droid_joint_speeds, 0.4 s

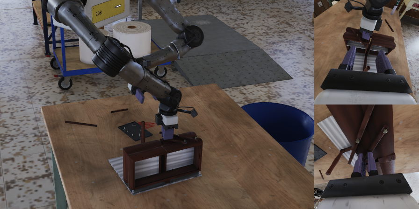R joints 74 22 -124 89 72 -51 -152, 458 -110 182, 0 0 -100, 77 -64 0, 10. L joints 44 21 -117 118 -39 -83 -83, 312 -29 273, 83 -43 -36, -46 -89 0, 54. Torso joints 584. Base. Camera 1321 -1507 1174, -49 74 -46, 83 56 2

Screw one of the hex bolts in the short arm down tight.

[0.03, -0.02, -0.05, 0.00, 0.01, 0.04, -0.51, 1.00, 0.00, 0.00, 0.00, 0.00, 0.00, 0.00, 0.00, 0.42, 0.000, 0.000, 0.000, 0.000]
